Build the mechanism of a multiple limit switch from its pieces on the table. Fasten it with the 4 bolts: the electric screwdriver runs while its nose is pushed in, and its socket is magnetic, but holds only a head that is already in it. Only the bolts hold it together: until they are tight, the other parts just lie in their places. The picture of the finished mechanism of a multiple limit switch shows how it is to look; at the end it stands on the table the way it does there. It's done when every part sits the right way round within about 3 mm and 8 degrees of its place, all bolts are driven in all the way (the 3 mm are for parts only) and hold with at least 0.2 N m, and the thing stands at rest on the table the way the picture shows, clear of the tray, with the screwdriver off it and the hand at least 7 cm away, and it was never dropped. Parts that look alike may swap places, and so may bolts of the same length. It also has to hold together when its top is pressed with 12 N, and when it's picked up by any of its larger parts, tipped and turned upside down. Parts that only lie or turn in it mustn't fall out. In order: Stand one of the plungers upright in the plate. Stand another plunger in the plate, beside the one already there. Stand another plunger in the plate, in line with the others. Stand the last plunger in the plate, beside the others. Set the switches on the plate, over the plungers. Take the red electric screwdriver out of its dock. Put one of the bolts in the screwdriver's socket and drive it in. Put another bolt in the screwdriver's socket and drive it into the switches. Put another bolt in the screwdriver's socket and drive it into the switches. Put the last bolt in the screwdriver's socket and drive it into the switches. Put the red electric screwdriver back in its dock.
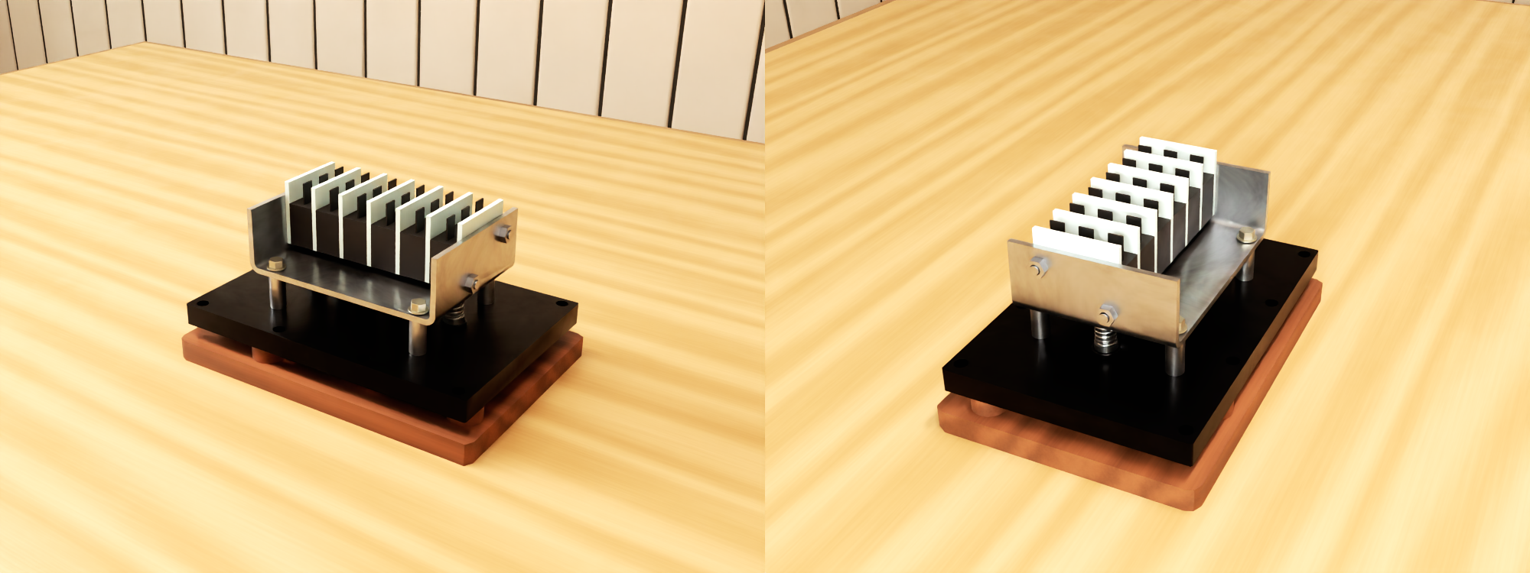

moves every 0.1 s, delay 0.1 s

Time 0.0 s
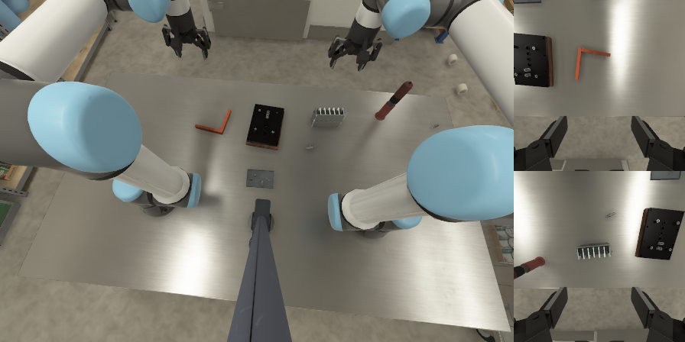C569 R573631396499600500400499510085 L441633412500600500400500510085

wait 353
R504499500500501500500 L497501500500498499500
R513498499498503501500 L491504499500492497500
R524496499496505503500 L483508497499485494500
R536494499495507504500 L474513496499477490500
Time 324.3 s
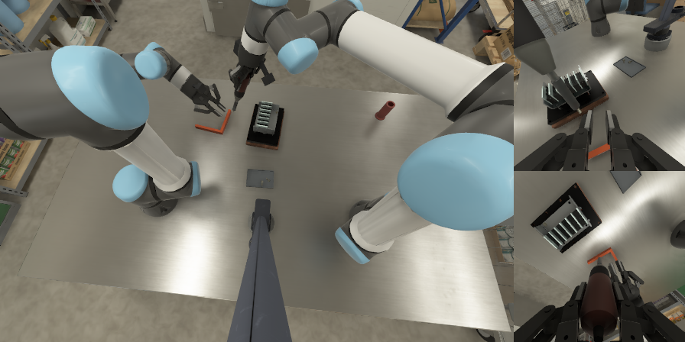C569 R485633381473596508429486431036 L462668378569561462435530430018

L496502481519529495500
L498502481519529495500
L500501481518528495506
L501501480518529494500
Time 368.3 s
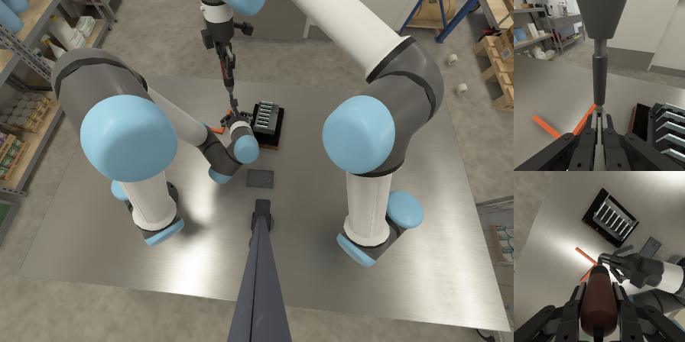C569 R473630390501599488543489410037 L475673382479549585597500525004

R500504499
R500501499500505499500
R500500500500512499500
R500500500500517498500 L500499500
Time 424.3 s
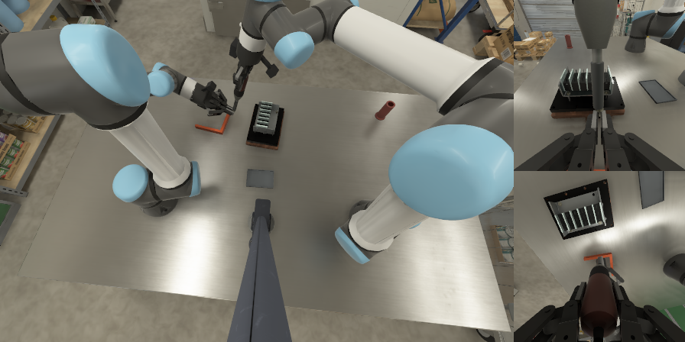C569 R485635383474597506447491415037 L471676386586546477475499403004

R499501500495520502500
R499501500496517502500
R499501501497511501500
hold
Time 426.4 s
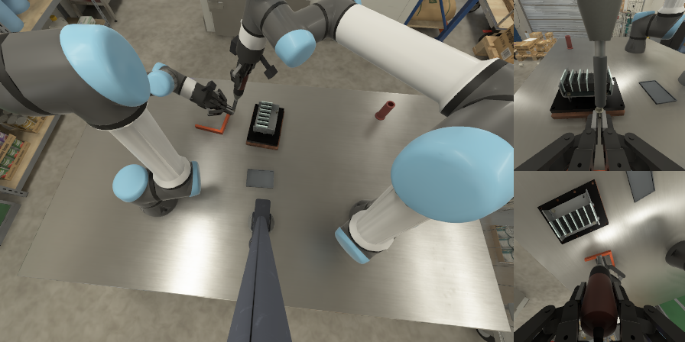C569 R485632383474597505454493411037 L471676385586545477475499403004

R501494500506476499500
R501494500506476499500 L500501500
R501494500507475499500
R501495499507475498500
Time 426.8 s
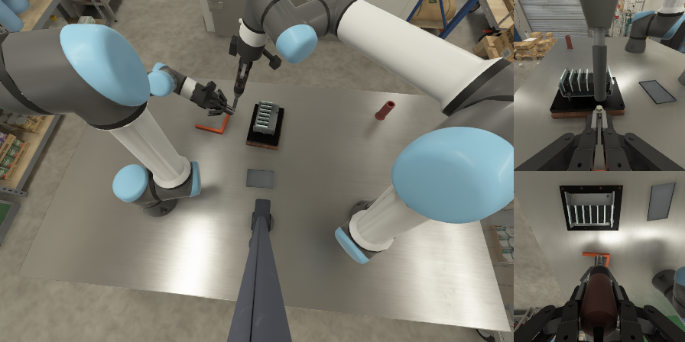C569 R485630383474596505490503401037 L471676385586545477475499403004

R502495499506476498500
R502495499506477498500
R501495500506478499500
R500495500505481499500
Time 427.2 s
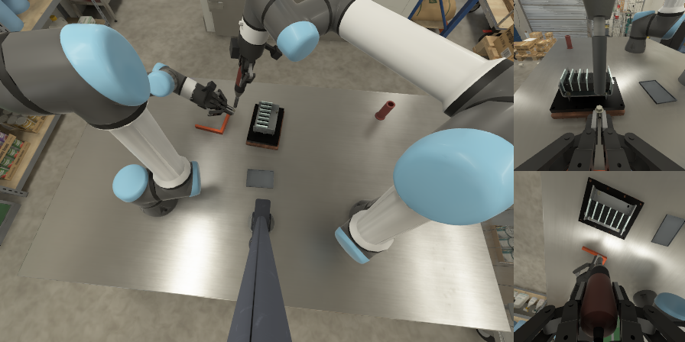C569 R486628382475597505525512404037 L471676386586545477475499403004

R500496500503485499500
R500497500502489499500
R500498500502493500500
hold
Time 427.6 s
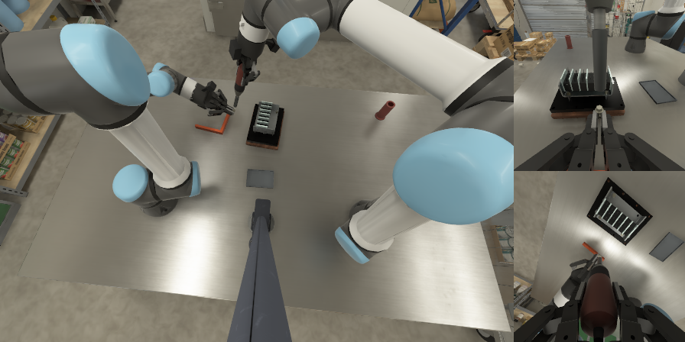C569 R486628382475597505542515410037 L471676385586545477475499403004

R500499500501499500500
hold
hold
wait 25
R499505500
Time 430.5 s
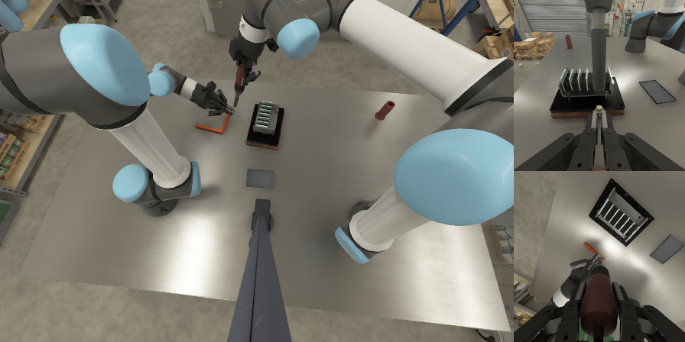C569 R486628383475597505543516411037 L471676385586545477475499403004

R497512500
R497514500
R497512501
R498509501
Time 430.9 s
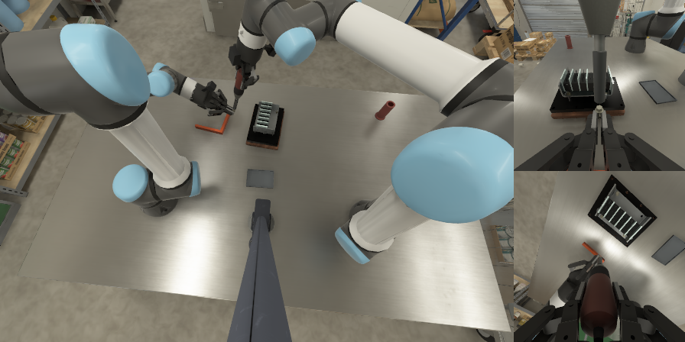C569 R484633383475597505543516411037 L471676385586545477475499403004

R499506500499501500500 L500499500
R500501500498505501500
R500500500497511501500
R500500500496516501500
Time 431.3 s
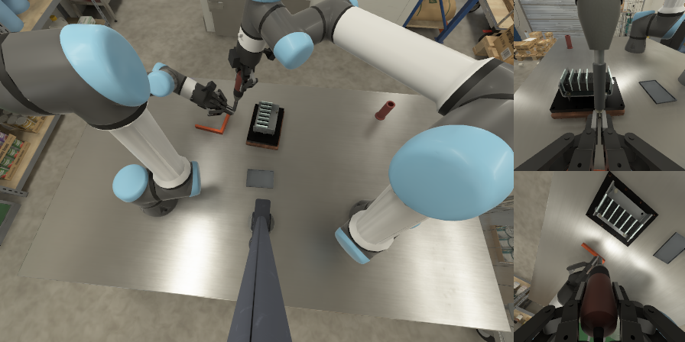C569 R484635383475597505535514407037 L471676385586546477475499403004

R500501500495520501500
R500500500494522502500
R500500500494522502500
R500499500494522502500
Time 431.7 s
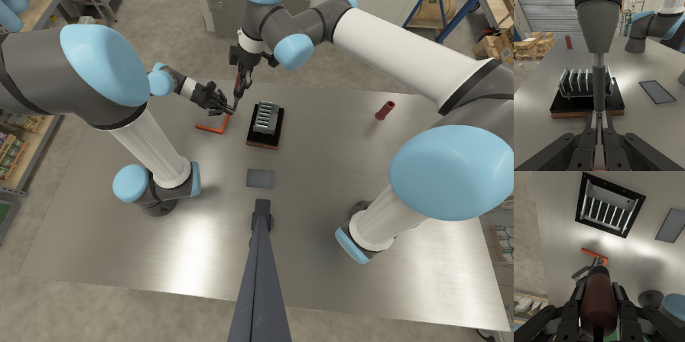C569 R484635383474596505504507400037 L471676385586545477475499403004

R500499501494523502500
R500498501494523502500
R500498500494522502500
R500499500494523502500
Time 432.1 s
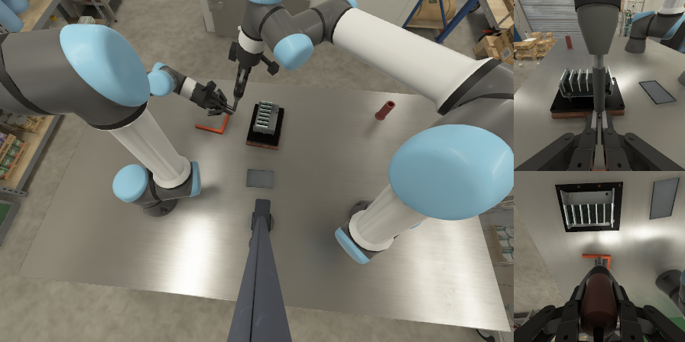C569 R484635383475597505469497405037 L471676386586545477475499403004

R500499500494523502500
R501499500494522502500
R501499500495521502500
R500499500496519502500
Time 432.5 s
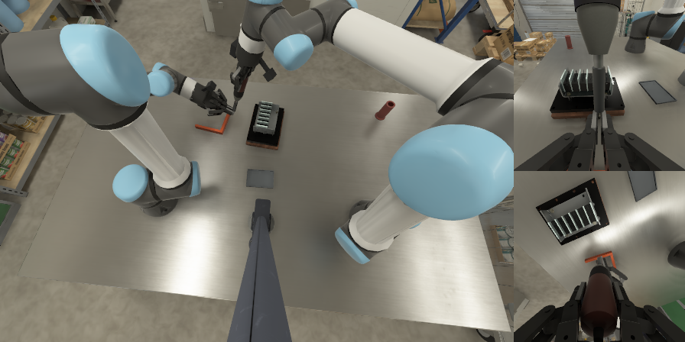C569 R484636383474596506440488421037 L471676386586545477475499403004

R500499500496516501500
R500499500498510501500
hold
hold
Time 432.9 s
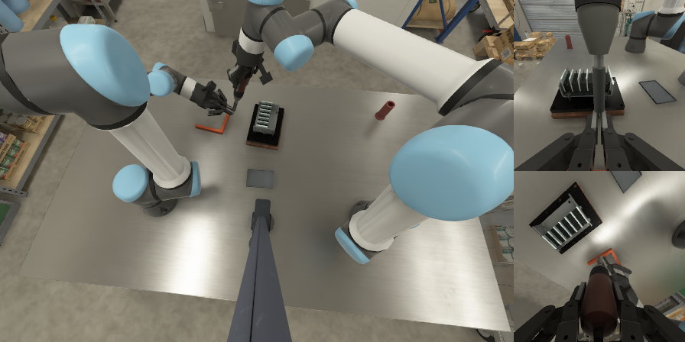C569 R484636383474596506428485432037 L471676386586546477475499403004

hold
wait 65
L500501500500500500514
L500501500500500500512
hold
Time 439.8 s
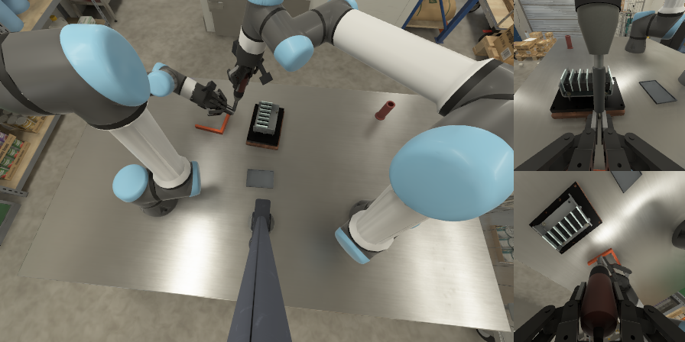C569 R484636383474596506428485432037 L471676386586546477475499403019

hold
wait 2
R500498500
R501492500 L493495502
R503485499 L484490504500500501500
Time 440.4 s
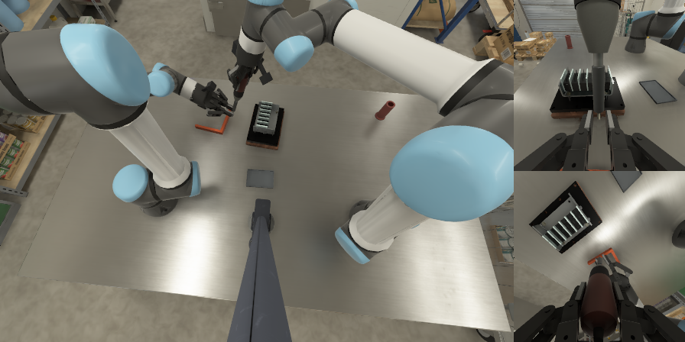C569 R484635383474596506428485432037 L470675386586545478475499403018

R508483497500497499500 L474484506504503507500
R513488494500493497500 L467479506508508515540
R522492491500487495500 L464476506512512522540
R531496488501481492500 L464475507515514526540
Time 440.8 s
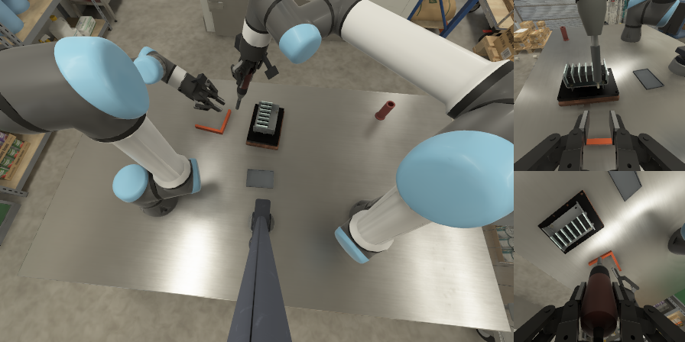C569 R490630381478597504435488425037 L457667388574563476466504406059

R536498486501478491500 L464474508516515529527
R538498485501477491500 L464473508516515529500
R539498485501477490500 L465473508516515529500
R538499484501478490500 L466475508516514529500
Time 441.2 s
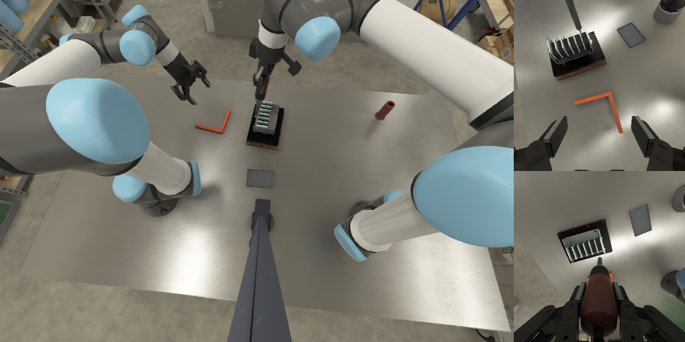C569 R508629373491600500467498406037 L440654392532594485442506419085

R529506488501484493500 L471478507514512525500
R519514493500490495500 L475480506512511522500
R510523497500495497500 L480484505509508517500
R504526500500498499500 L486489504506505512500
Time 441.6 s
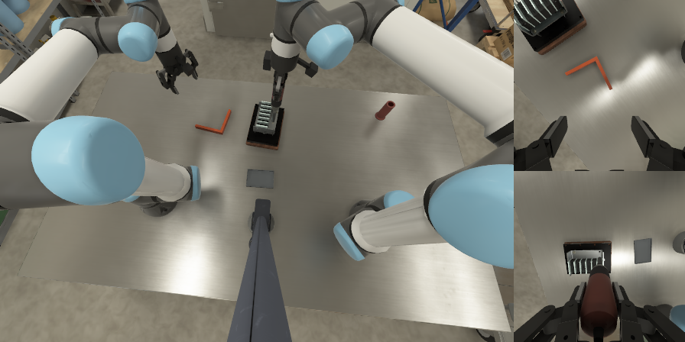C569 R516635371497600500480500402037 L430647394505600497431501428085

R501522500 L493494502503503507500
R499516500
R499508500
hold
